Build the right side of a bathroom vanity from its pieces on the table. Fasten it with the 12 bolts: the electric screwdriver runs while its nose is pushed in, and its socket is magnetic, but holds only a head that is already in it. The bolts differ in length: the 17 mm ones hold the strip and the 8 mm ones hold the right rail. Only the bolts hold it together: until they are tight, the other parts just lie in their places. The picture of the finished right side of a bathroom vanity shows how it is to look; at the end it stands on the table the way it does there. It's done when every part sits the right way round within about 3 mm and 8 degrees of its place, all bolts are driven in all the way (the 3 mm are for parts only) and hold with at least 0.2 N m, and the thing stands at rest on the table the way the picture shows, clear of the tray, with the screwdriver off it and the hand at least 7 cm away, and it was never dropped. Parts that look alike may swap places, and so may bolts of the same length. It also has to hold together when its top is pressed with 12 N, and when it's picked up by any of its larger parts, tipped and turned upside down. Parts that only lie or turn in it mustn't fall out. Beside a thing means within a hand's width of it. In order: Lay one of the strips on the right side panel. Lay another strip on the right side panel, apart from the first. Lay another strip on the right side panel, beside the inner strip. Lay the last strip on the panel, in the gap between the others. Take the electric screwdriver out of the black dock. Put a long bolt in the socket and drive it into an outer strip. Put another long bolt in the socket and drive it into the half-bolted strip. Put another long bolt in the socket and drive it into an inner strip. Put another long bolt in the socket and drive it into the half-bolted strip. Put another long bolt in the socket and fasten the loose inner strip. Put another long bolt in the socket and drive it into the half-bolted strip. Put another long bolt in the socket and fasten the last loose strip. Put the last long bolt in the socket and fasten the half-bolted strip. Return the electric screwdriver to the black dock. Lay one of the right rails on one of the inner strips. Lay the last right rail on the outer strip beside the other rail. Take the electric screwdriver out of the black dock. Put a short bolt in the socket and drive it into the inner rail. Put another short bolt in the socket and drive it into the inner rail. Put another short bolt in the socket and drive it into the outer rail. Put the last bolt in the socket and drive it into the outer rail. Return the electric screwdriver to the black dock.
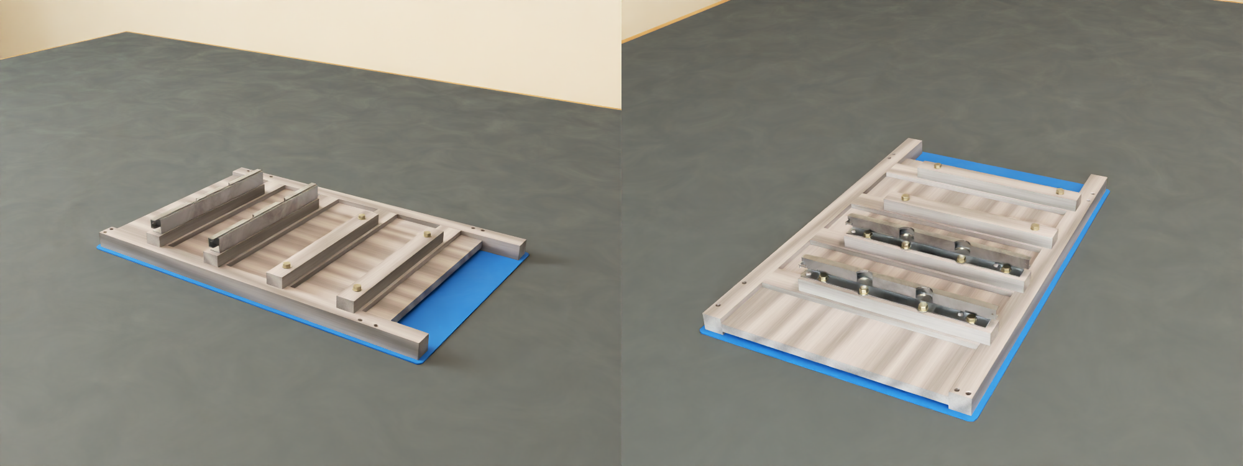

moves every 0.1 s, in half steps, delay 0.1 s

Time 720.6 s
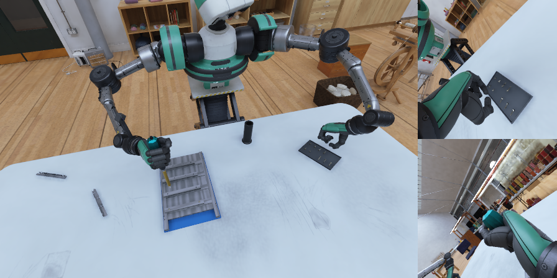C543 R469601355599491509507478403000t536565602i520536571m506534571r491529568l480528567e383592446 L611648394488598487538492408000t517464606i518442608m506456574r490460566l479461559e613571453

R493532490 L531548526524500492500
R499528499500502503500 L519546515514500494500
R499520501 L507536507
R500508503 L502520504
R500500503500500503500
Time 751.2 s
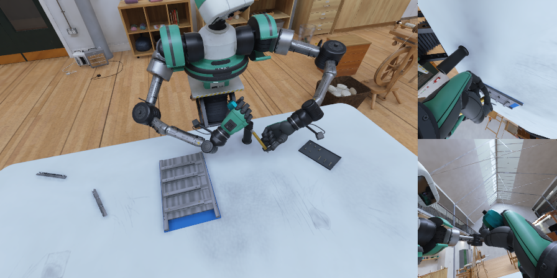C543 R527605415557491582541417462000t536565601i520536571m505534571r491529568l480528567e422625428 L545640382433525430538431439000t517460606i519448608m507455563r490457556l478458551e623588472

L499502504479472514500
L497500503478472515500
L496500502476472514500
L497498500479474514500t501494497
L497498500479474514500
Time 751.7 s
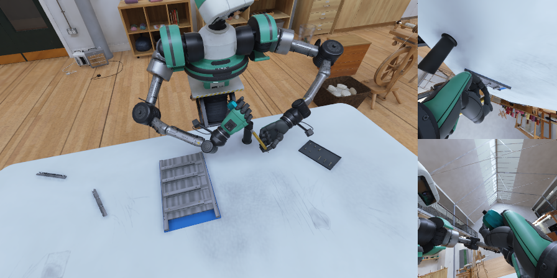C543 R527605415557491582541417462000t536565602i520536571m505534571r491529568l480528567e422625428 L545639381449504414558428463000t517460606i519448608m507455563r490457556l478458551e626591482

L497498500485476510500
L497498503499480504500
L499498504508486500500
L503500503508490497500
Ri501509483 L506504500506494497500
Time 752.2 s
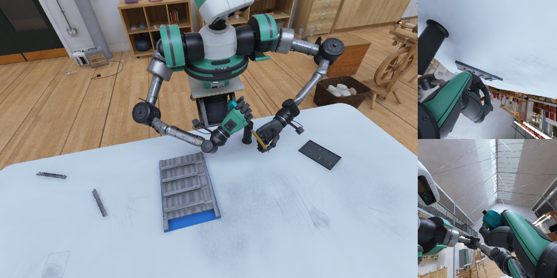C543 R527605415557491582541417462000t536565602i520536571m505534571r491529568l480528567e422625428 L546638381469492405569430483000t518460606i519448608m507455563r490457556l478458551e626587480

hold
Rl498511481
Rt498506496
hold
Rm500511484
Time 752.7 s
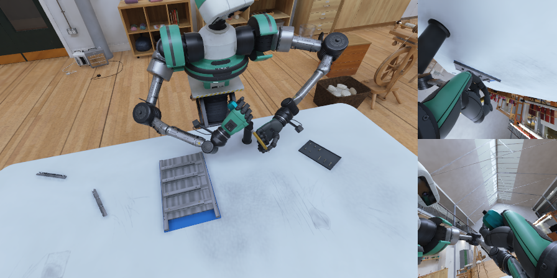C543 R527605415556490582541417462000t536565602i519536571m505534571r491529568l479528567e423626428 L546639381472495404569429483000t517460606i519448608m507455563r490457556l478458551e626582478

hold
hold
hold
R499498501i502509483
hold
